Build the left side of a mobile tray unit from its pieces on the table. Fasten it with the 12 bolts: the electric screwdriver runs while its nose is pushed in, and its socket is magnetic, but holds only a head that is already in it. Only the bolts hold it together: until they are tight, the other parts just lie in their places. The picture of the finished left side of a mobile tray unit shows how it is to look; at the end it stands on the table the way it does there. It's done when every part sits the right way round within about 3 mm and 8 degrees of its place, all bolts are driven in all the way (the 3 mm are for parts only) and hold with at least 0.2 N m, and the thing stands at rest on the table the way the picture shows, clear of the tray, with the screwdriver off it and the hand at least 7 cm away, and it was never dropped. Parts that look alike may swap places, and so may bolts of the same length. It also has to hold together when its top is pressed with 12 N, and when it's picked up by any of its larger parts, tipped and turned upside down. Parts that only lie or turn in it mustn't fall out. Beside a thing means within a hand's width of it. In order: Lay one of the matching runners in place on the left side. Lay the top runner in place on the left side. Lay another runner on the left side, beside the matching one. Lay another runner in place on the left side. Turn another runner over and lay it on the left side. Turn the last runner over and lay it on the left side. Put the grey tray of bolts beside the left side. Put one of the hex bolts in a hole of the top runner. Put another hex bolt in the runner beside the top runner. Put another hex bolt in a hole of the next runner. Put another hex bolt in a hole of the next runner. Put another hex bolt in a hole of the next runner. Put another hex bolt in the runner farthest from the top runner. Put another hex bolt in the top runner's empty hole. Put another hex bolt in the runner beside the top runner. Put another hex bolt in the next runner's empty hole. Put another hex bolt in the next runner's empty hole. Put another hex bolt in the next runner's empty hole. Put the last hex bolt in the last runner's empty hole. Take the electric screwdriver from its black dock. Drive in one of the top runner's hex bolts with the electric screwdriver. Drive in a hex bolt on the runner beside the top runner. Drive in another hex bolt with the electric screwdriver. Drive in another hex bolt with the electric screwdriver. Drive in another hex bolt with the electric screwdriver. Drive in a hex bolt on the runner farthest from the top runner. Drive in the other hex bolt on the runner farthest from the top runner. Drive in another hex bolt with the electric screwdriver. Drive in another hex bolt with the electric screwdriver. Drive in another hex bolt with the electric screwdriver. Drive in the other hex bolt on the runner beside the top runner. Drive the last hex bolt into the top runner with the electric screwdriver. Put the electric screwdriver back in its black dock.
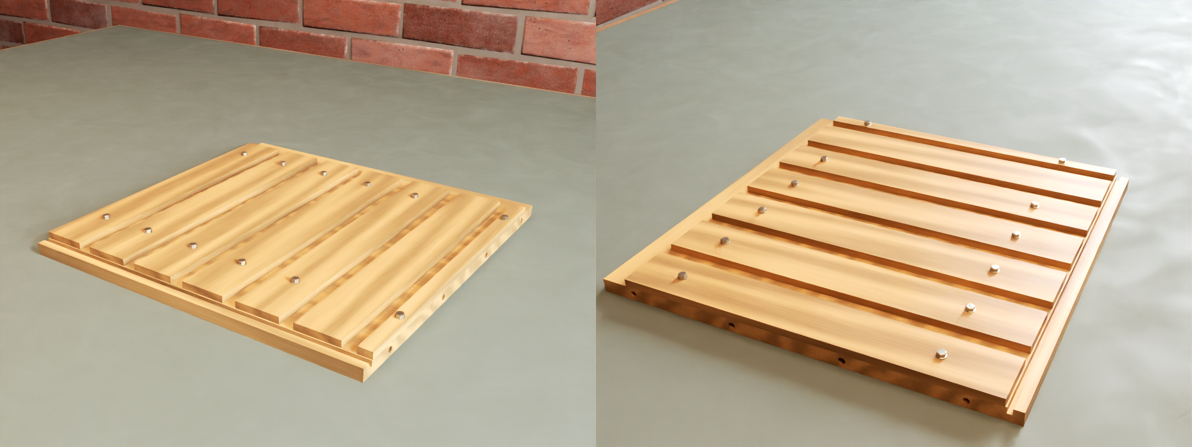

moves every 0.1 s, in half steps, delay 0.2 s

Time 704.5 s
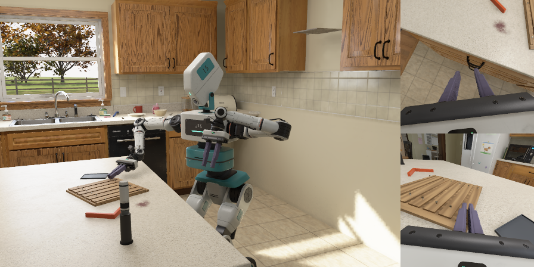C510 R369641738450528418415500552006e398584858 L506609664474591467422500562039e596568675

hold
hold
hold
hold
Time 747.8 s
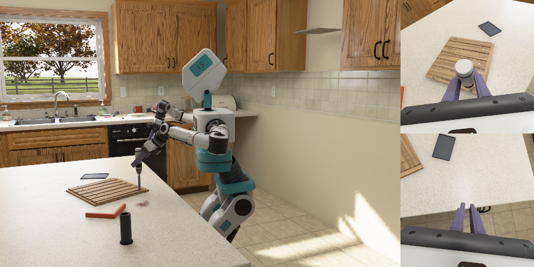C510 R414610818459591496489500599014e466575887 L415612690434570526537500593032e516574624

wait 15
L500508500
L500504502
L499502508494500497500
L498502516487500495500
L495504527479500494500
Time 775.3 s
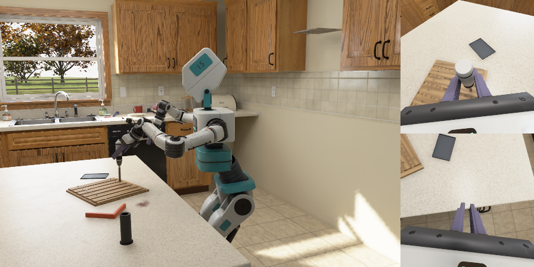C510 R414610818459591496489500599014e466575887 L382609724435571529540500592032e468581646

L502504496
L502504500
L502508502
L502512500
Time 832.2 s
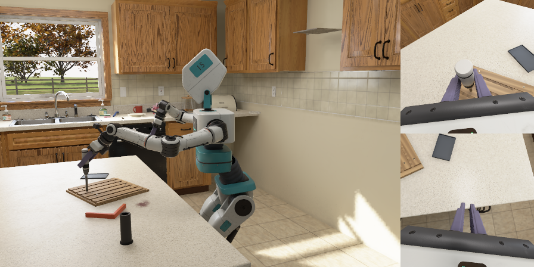C510 R414610818459591496489500599014e466575887 L348612690431570519526500597032e463581652

L501500490508500501500
L504500481516500502500
L507502471525500505500
L508504465531500506500
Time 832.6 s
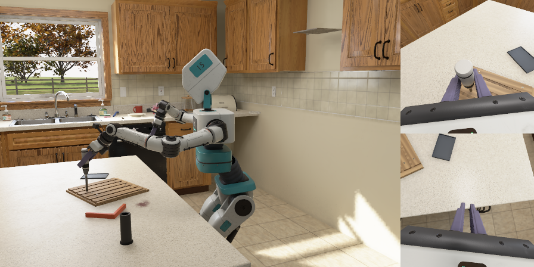C510 R414610818459591496489500599014e466575887 L348611687431568523526494596032e464582650

L510506463533500508500
L510506467531500508500
L505500477521498506500
L501492492
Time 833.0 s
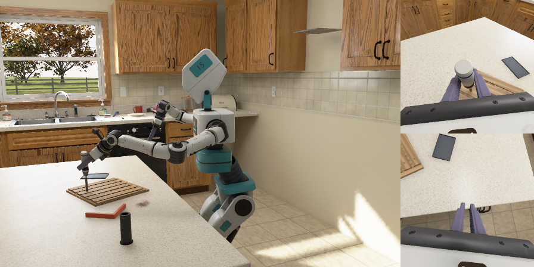C510 R414610818459591496489500599014e466575887 L350611679427556539528473592032e473589644

L497482510492500497500
L497472523479502494500
L510470519467500492500
L525486507461500491500
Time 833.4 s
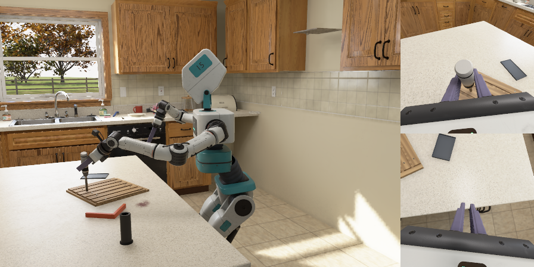C510 R414610818459591496489500599014e466575887 L350609681428559536527477593032e471586644

L530494497469500492500
L527504491479500494500
L515512494490500497500
L506512499
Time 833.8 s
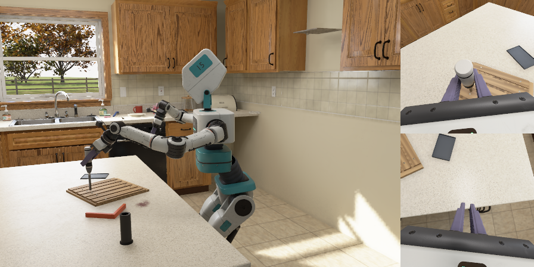C510 R414610818459591496489500599014e466575887 L355608681431570520526498597032e470581644

L504508502
L506504499
L504504502
L501500506
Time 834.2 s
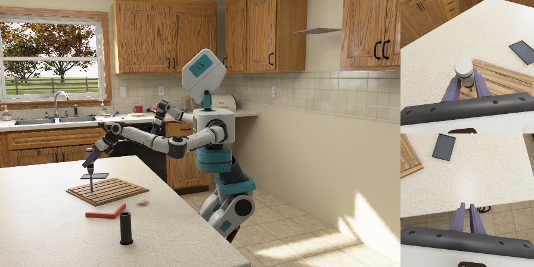C510 R414610818459591496489500599014e466575887 L356610681431570519526500597032e471582643

L496500504
L494500501
L496500496
L499500494
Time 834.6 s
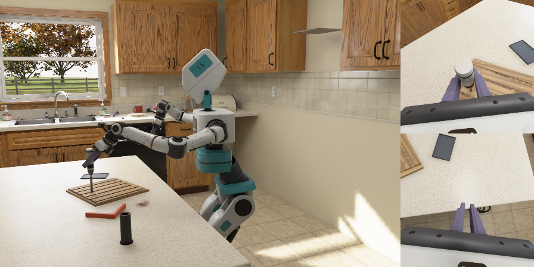C510 R414610818459591496489500599014e466575887 L356610681432571519526500597032e470581644

L502500498
L502502500
L502506502
L502510502
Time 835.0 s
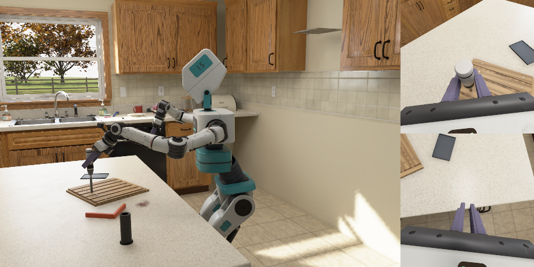C510 R414610818459591496489500599014e466575887 L356610680432571519526499597032e471581644

L502512502
L500514500
hold
L500512500
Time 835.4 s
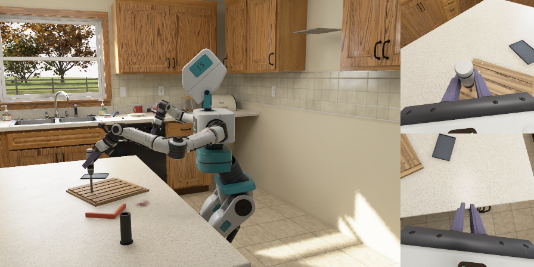C510 R414610818459591496489500599014e466575887 L356610681431570519526500597032e471582643

L500512500500500498500
hold
hold
hold
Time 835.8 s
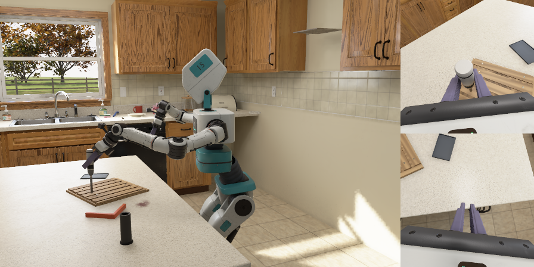C510 R414610818459591496489500599014e466575887 L356610681431570519526500597032e471582643

L500514500
hold
L500514500
hold
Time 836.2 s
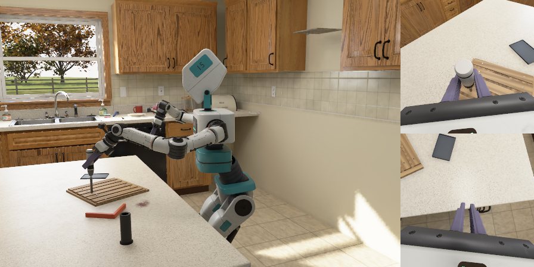C510 R414610818459591496489500599014e466575887 L356611681431570519526500597032e471582643

hold
L500514500
hold
hold
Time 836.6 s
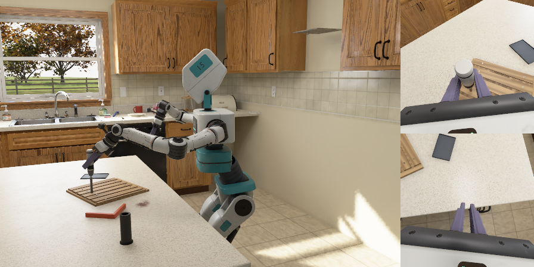C510 R414610818459591496489500599014e466575887 L356611681431570519526500597032e471582643

hold
hold
hold
hold
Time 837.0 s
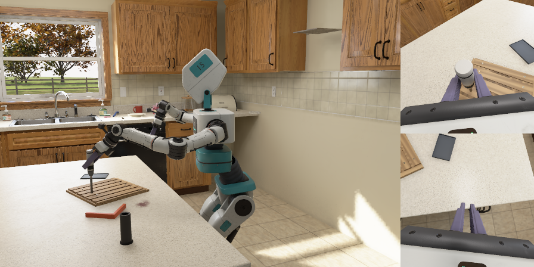C510 R414610818459591496489500599014e466575887 L356611681431570519526500597032e471582643

hold
L502514500
hold
hold
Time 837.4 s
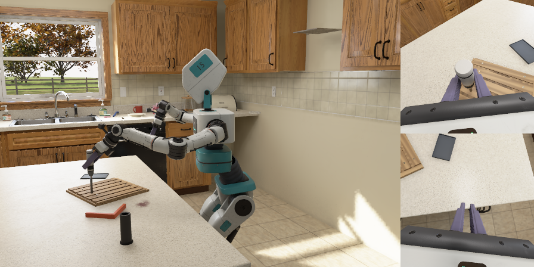C510 R414610818459591496489500599014e466575887 L356611681431570519526500597032e471582643

hold
hold
hold
hold
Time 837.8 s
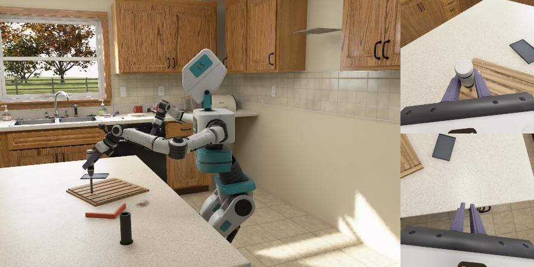C510 R414610818459591496489500599014e466575887 L356611681431570519526500597032e471582643

hold
L500514498
hold
hold
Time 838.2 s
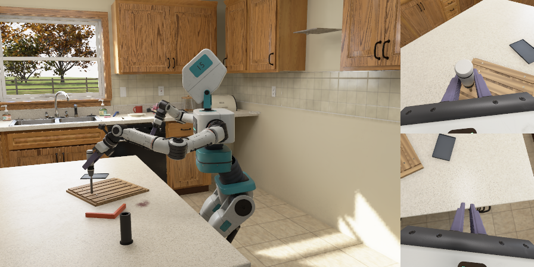C510 R414610818459591496489500599014e466575887 L356611681431570519526500597032e471582643

L502512500
hold
hold
hold
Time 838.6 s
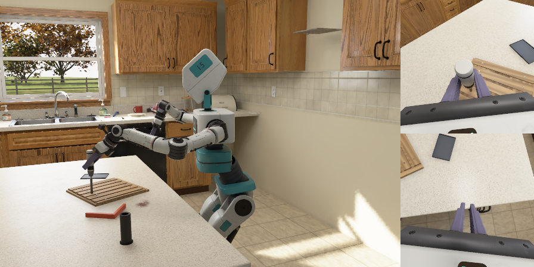C510 R414610818459591496489500599014e466575887 L356612680431570518525500597032e471582643

hold
L500514498
hold
hold
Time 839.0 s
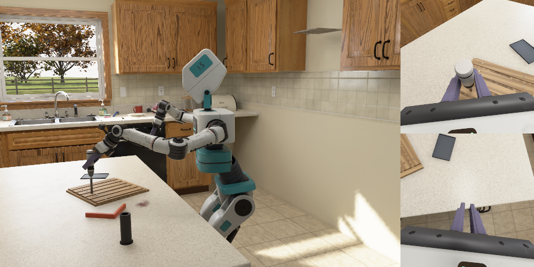C510 R414610818459591496489500599014e466575887 L356612681431570519526500597032e471582643

L502514500
hold
hold
hold
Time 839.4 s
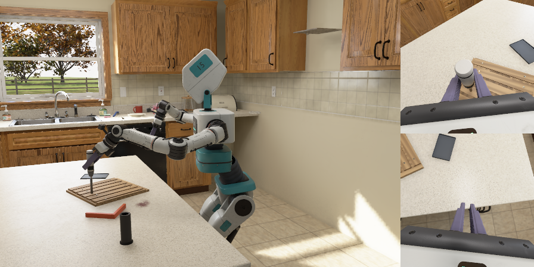C510 R414610818459591496489500599014e466575887 L356612681431570519526500597032e471583643

hold
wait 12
L500510498
L498506498
L495502491507500495500
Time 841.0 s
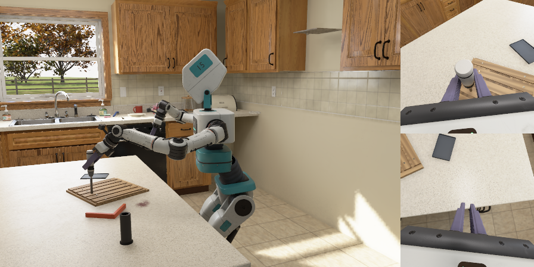C510 R414610818459591496489500599014e466575887 L356612681431570519526500597032e471582643

L494500481515500494500
L493502471525500493500
L490506463531500490500
L489508461533500490500
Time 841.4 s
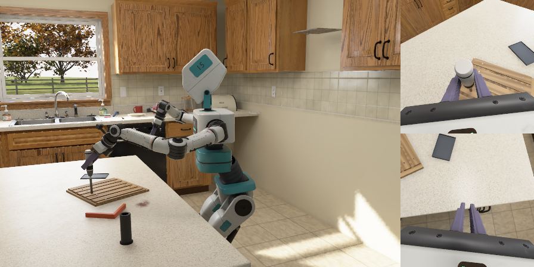C510 R414610818459591496489500599014e466575887 L355611678433570525526491596032e471583644

L492508465529498491500
L495502476519498494500
L497492492
L503478512488500503500
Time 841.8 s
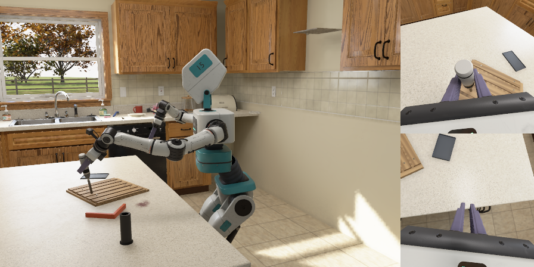C510 R414610818459591496489500599014e466575887 L353613670438566542525466591032e468584647

L511470525475500507500
L528474519467498510500
L545480507467500510500
L550490496473502507500e544486465
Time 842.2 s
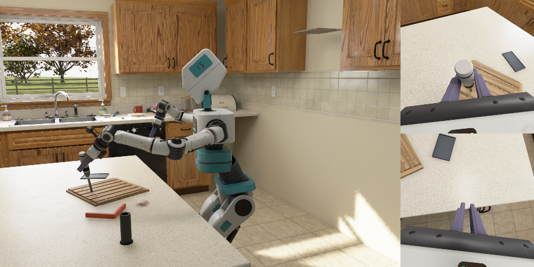C510 R414610818459591496489500599014e466575887 L355609673436569533525478594032e472582643

L543500493478502505500
L526508495488500503500
L510514497496500500500
L502510498
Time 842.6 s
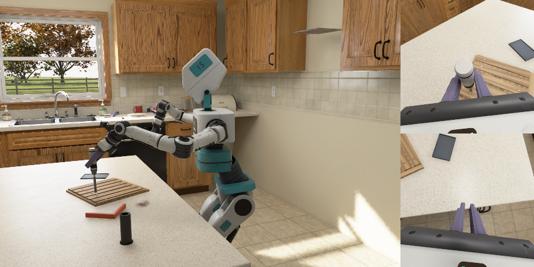C510 R414610818459591496489500599014e466575887 L364608672432571519526499597032e480580637

L504504500
L504504502
L502506504
L496506504
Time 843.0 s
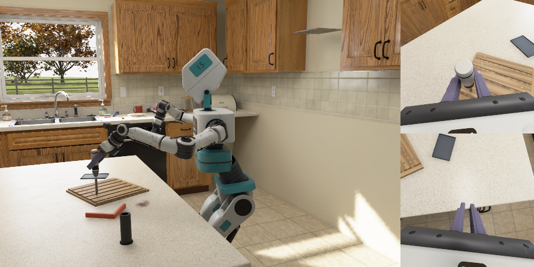C510 R414610818459591496489500599014e466575887 L365609672431570519526500597032e481581636

L494506501
L496504496
L499504494
hold
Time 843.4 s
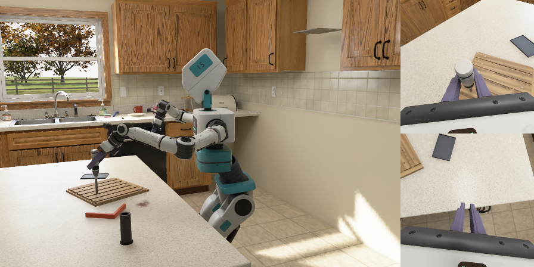C510 R414610818459591496489500599014e466575887 L365609672432571519526499597032e480580637

L502506498
L502510500
L502514502
L502516502
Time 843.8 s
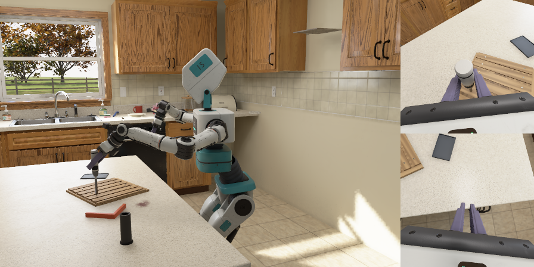C510 R414610818459591496489500599014e466575887 L365609671431570519526499597032e480581636

L502518500
hold
hold
hold
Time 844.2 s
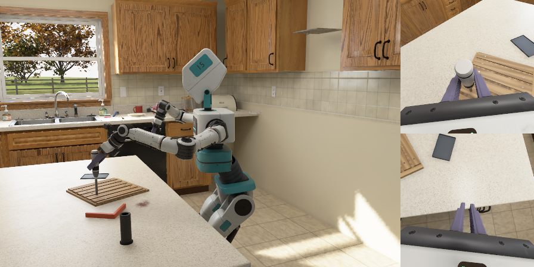C510 R414610818459591496489500599014e466575887 L365610672431570519526500597032e481581636

hold
hold
hold
L500514500
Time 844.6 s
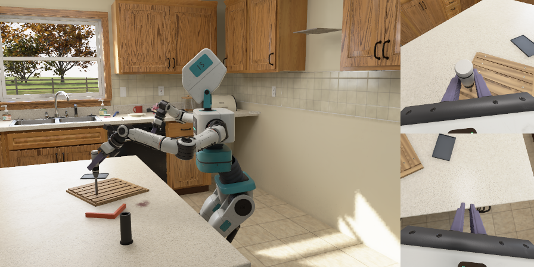C510 R414610818459591496489500599014e466575887 L365610672431570519526500597032e481581636

L500516500
hold
hold
hold
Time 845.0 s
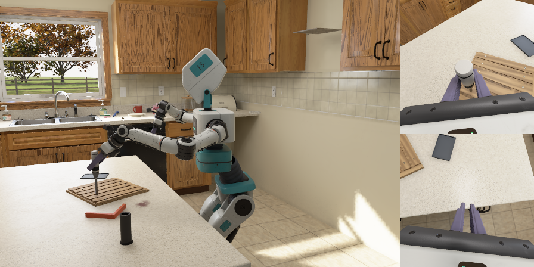C510 R414610818459591496489500599014e466575887 L365611672431570519526500597032e481581636

hold
hold
L502514500
hold
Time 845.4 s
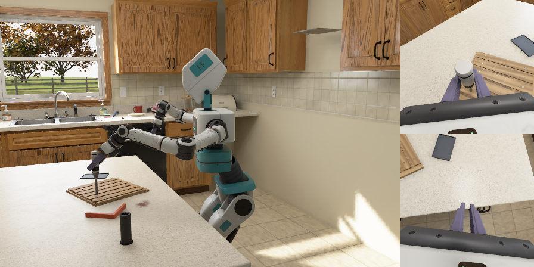C510 R414610818459591496489500599014e466575887 L365611672431570519526500597032e481581636

hold
L500514498
hold
hold
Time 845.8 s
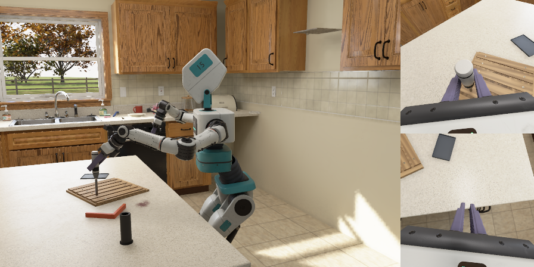C510 R414610818459591496489500599014e466575887 L365611672431570519526500597032e481581636

L500514500
hold
hold
hold
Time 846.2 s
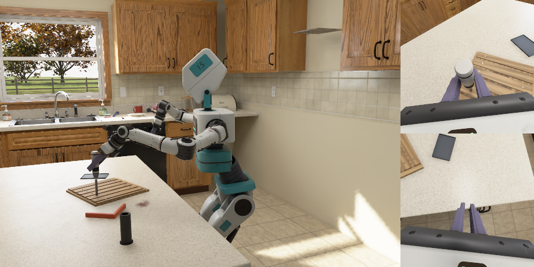C510 R414610818459591496489500599014e466575887 L365611672431570519526499597032e481581636

hold
hold
L502514500
hold
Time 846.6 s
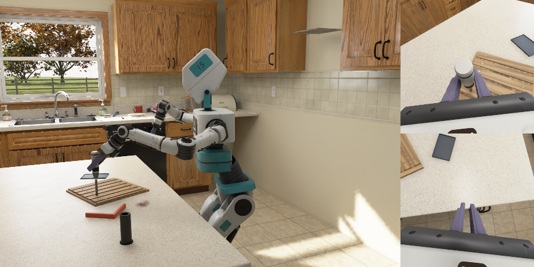C510 R414610818459591496489500599014e466575887 L365611672431570519526499597032e481582636

hold
hold
hold
hold
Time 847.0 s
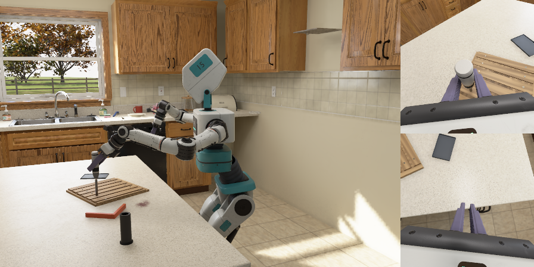C510 R414610818459591496489500599014e466575887 L365611672431570519526500597032e481582636

hold
hold
hold
L502514500
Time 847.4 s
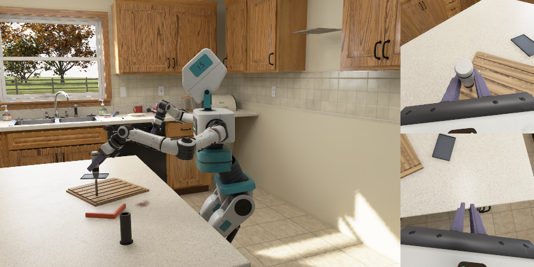C510 R414610818459591496489500599014e466575887 L365611672431570519526500597032e481582636

hold
hold
hold
hold
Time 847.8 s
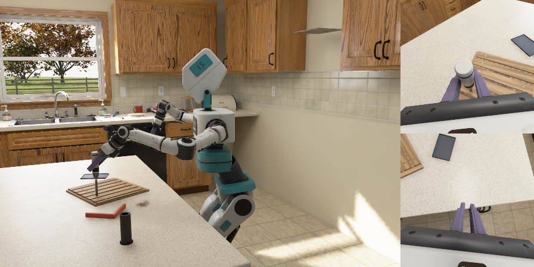C510 R414610818459591496489500599014e466575887 L365612672431570519526500597032e481582636

hold
L500514498
hold
hold
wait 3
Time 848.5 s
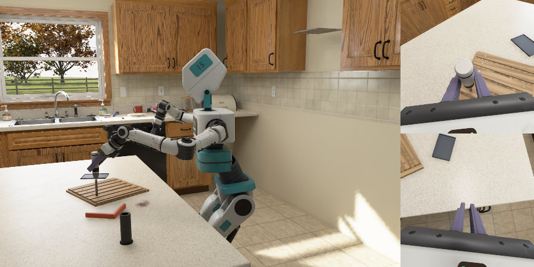C510 R414610818459591496489500599014e466575887 L365612672431570519526499597032e481582636

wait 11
L500508500
L498504498
L497502490507500495500
L494500481515500494500
L493504471523500493500
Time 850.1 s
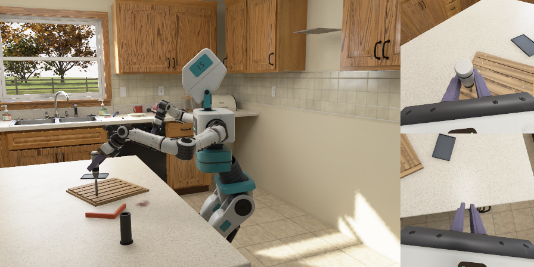C510 R414610818459591496489500599014e466575887 L365611671432570520526498597032e480581636

L490506465529500491500
L490508463531500490500
L490508465529498491500
L493502475521498493500
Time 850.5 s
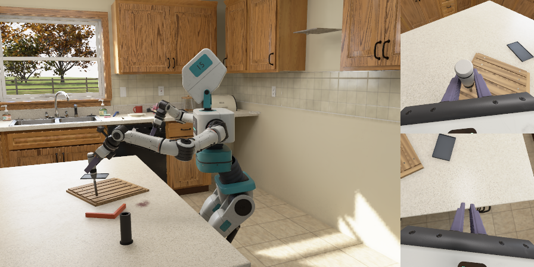C510 R414610818459591496489500599014e466575887 L363612665436569534526477594032e478583638

L497494488510498497500
L503482508492500503500
L509474521481500506500
L518474520475500507500
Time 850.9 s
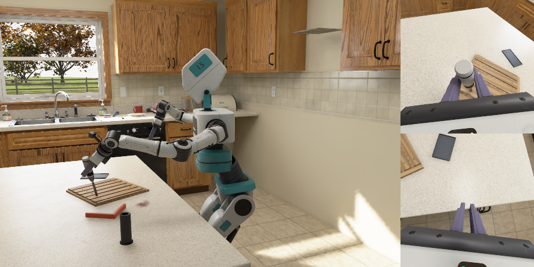C510 R414610818459591496489500599014e466575887 L361612660439567542524465590032e477583639

L529480507473500507500
L547486486477500507500
L557490473481500506500
L559496469482502504500
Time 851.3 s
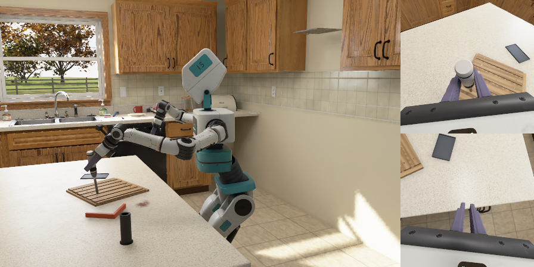C510 R414610818459591496489500599014e466575887 L367608663435570528526485596032e485580634

L551500474484502502500
L534502482490500501500
L515502492
L504502498
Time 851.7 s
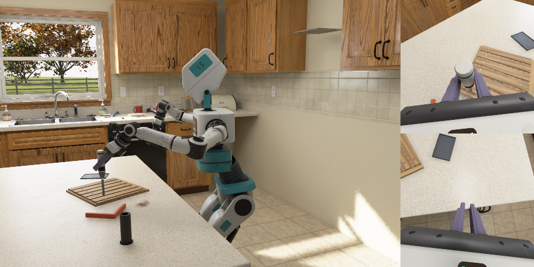C510 R414610818459591496489500599014e466575887 L378607657432571519526499597032e496579629

hold
hold
hold
hold
